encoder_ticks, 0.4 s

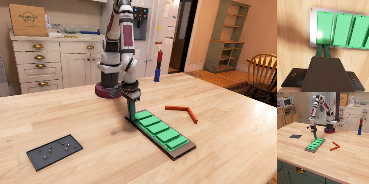R joints 16 37 117 9 35 -132, 337 -60 32, -1 16 -99, 100 2 -1, 6. Camera 863 -447 431, -73 56 -39, 58 81 9
2234,2471,3382,2149,2441,549,6

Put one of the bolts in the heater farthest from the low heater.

2243,2476,3386,2186,2433,509,0
